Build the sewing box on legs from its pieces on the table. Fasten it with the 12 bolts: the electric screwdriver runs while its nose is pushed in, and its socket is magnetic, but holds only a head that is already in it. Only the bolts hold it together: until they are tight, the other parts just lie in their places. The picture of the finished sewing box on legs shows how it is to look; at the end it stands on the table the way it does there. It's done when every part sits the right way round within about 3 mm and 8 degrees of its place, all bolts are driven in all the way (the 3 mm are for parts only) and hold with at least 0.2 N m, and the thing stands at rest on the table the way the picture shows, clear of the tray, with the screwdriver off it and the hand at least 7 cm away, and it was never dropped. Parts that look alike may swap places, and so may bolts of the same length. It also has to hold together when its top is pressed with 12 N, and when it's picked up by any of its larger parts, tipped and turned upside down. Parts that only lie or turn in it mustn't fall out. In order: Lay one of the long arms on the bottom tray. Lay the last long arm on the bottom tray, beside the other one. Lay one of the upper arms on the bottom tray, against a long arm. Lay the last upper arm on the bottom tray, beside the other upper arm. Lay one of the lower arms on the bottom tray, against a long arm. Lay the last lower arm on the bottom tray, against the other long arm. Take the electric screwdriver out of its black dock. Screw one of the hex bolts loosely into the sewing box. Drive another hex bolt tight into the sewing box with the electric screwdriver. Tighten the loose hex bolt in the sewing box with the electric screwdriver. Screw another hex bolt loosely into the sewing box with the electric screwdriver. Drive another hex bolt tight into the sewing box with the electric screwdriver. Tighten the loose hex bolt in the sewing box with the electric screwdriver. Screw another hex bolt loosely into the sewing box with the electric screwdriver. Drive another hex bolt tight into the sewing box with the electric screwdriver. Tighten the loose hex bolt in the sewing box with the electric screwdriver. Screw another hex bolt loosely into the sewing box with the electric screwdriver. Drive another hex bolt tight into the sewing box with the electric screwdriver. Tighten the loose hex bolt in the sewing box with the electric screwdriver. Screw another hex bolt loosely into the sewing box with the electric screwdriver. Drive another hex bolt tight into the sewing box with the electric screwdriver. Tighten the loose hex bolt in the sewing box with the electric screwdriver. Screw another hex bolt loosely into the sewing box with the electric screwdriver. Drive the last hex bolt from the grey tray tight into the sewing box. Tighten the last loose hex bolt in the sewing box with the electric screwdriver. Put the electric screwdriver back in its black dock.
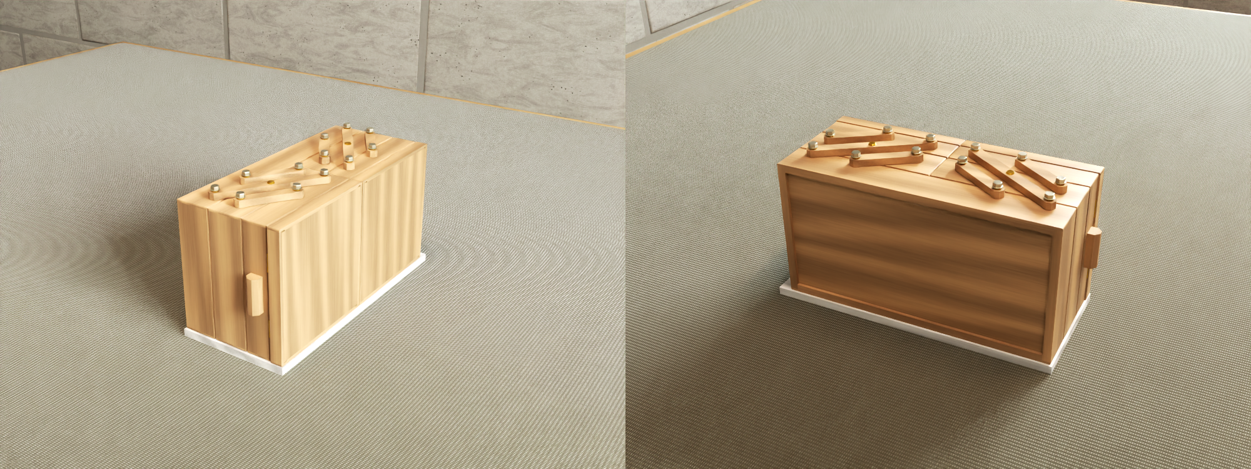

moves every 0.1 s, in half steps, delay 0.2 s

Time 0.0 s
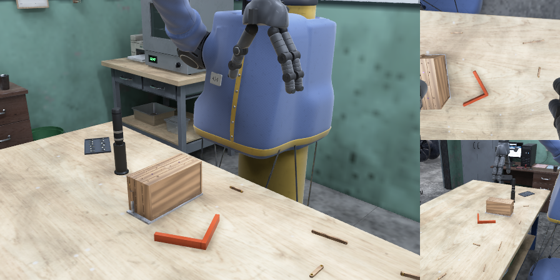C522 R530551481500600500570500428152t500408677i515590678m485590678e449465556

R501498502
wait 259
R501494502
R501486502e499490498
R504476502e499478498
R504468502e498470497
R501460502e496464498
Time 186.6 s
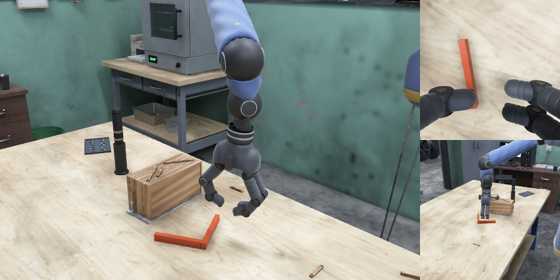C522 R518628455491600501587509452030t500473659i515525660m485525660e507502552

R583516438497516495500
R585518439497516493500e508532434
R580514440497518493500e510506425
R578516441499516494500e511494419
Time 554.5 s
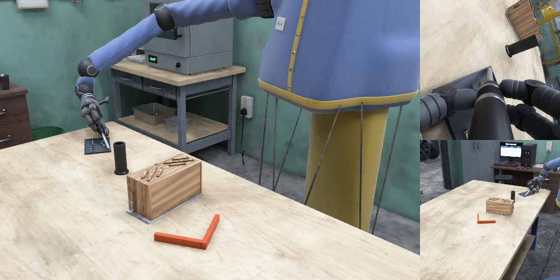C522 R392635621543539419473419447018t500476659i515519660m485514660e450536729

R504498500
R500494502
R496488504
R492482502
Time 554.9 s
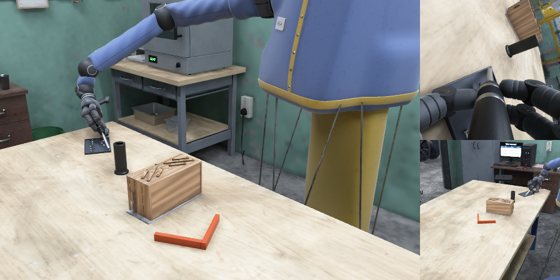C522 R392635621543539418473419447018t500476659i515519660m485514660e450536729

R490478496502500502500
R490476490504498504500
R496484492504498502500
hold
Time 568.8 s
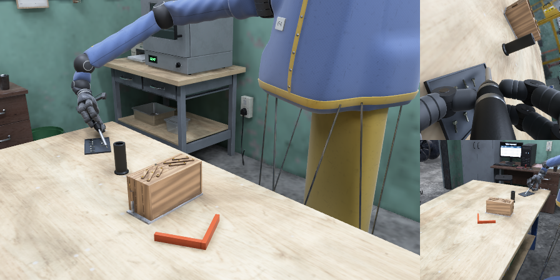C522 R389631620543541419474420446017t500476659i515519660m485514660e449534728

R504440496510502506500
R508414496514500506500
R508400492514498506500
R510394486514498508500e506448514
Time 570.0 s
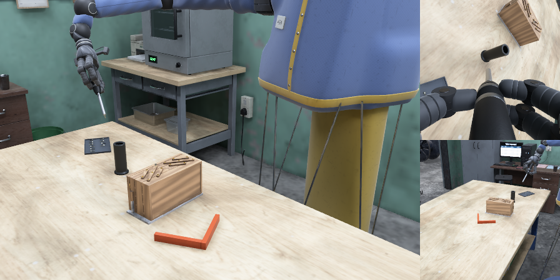C522 R399588599532570436486437424017t500476659i515518660m485513660e450513733

R547480409514500508500
R549482409514500508500
R549484409514500508500e457484435
R549488409516500508500
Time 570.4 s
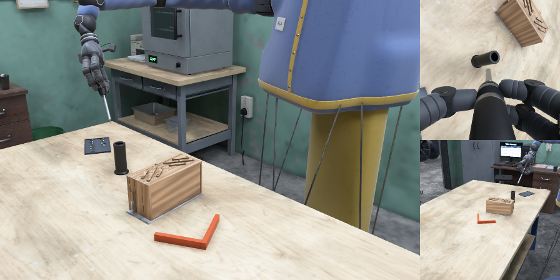C522 R410585580528579445490446417017t500476659i515518660m485513659e442511722

R549486409516500510500
R547484409514500510500
R547484409514502508500e457478407
R549486409514502508500
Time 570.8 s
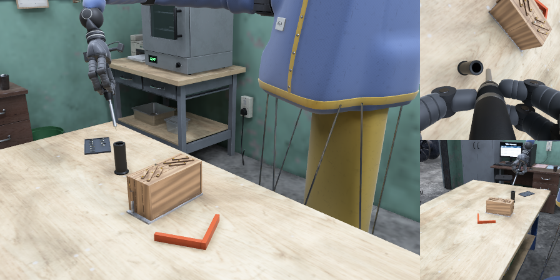C522 R419583560522586454493455411017t500476659i515518660m485513659e432507703

R549488407514500508500
R549486407514500508500e466472383
R549488409516500508500m500491495
R549488409516500510500e478460372
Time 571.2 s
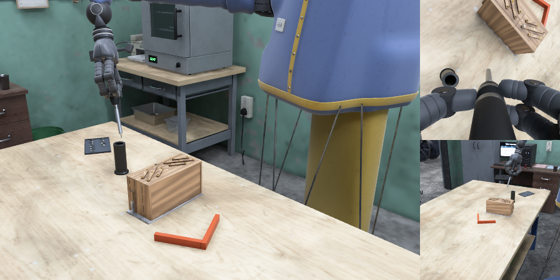C522 R431581538516592465495465406017t500476659i515518660m485513659e423501679

R551490409514500510500i500487493e488436370
R549490409514500510500e496434368
R549490407514500508500e506428362
R549494409514502508500e516432360
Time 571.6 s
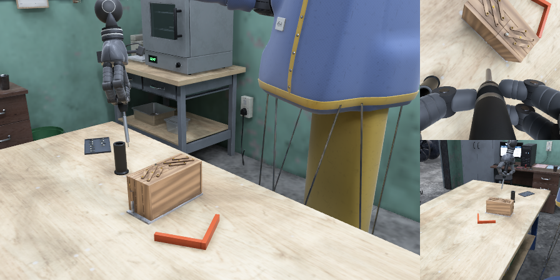C522 R439580520510596474497474403017t500476659i515518660m485513659e420488649

R547490409514502510500
R549492411514500510500e526468360
R549494409514500508500e536464361
R547496413514500508500e552444363
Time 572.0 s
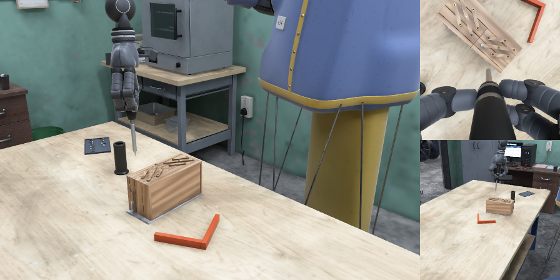C522 R451579498504599486497486401017t500476659i515518660m485513659e425476618

R543502421512500510500e558448375
R533508444510500508500e549460407
R520514470506500506500e537470439
R506508488502500504500
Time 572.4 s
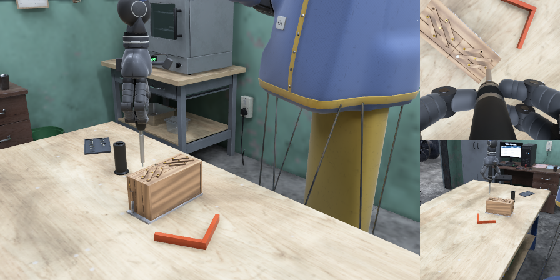C522 R458582484498600496497496400017t500476659i515518660m485513659e436466591

hold
hold
hold
hold
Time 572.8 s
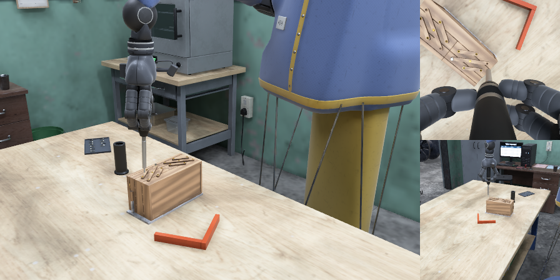C522 R458583483497600496498496400017t500476659i515518660m485513659e438463587

hold
hold
hold
hold
hold
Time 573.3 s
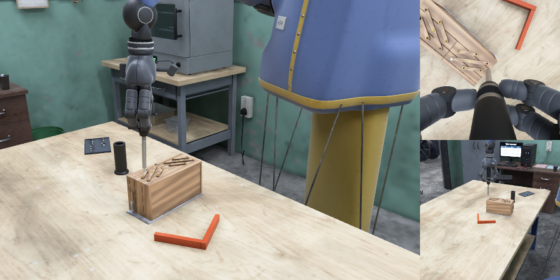C522 R458583483497600496498496400017t500476659i515518660m485513659e438463587

hold
hold
hold
hold
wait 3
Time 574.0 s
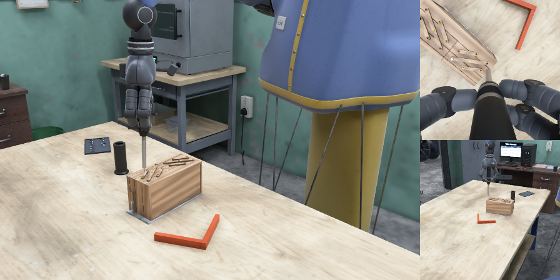C522 R458583483497600496498496400017t500476659i515518660m485513659e438463588

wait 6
Rm500491496
hold
hold
hold
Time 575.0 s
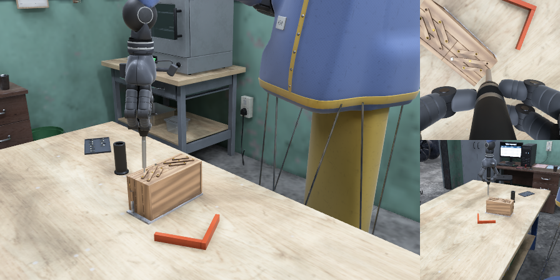C522 R458583483497600496498496400017t500476659i515518660m485513660e438463588

hold
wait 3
Ri500486493
hold
hold
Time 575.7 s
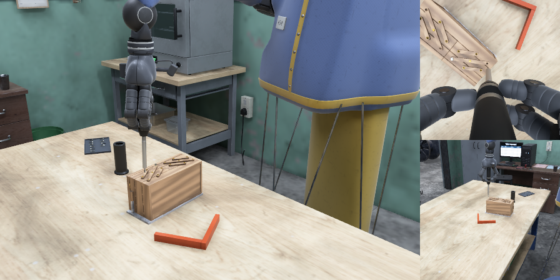C522 R458583483497600496498496400017t500476659i515518660m485513660e438463588

hold
hold
hold
hold
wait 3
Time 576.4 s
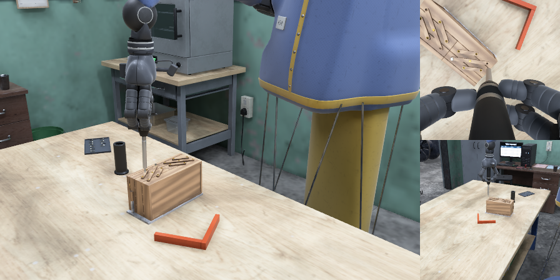C522 R458583483497600496498496400017t500476659i515518660m485513660e438463588

hold
hold
hold
hold
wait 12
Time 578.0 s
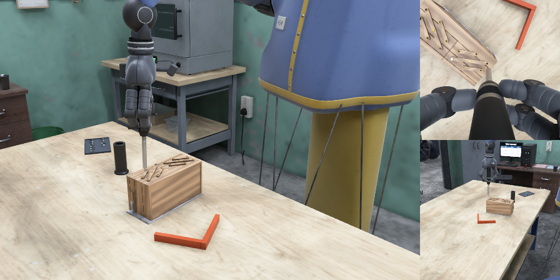C522 R458583483497600496498496400017t500476659i515518660m485513660e438463588

hold
hold
hold
hold
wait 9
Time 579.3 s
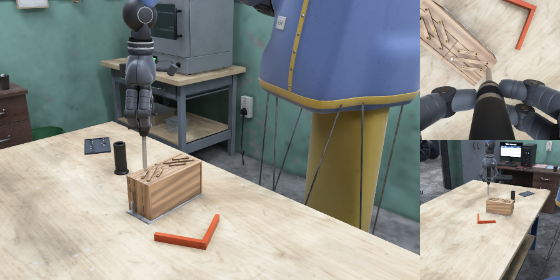C522 R458583483497600496498496400017t500476659i515518660m485513660e438463588

Rm500492496
hold
hold
hold
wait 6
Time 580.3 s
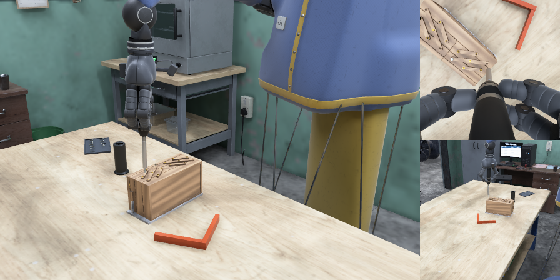C522 R458583483497600496498496400017t500476659i515518660m485513660e438463588

hold
hold
hold
hold
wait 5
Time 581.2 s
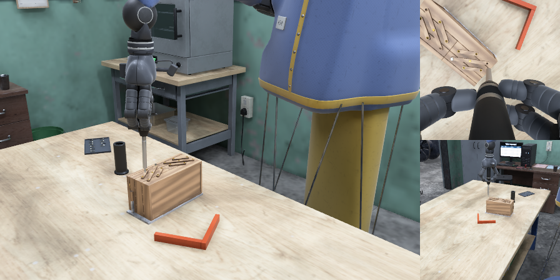C522 R458583483497600496498496400017t500476659i515518660m485513660e438463588

hold
hold
hold
hold
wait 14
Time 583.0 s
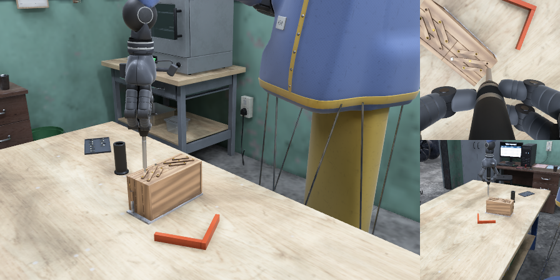C522 R458583483497600496498496400017t500476659i515518660m485513660e438463588

hold
hold
hold
hold
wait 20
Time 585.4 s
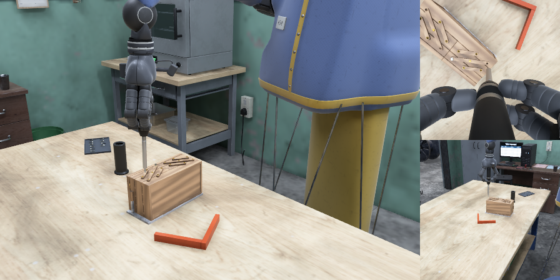C522 R458583483497600496498496400017t500476659i515518660m485513660e438463588

hold
hold
hold
hold
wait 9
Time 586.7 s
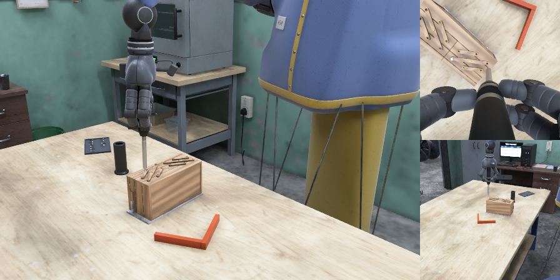C522 R458583483497600496498496400017t500476659i515518660m485513660e438463588

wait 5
Ri500486492
hold
hold
hold
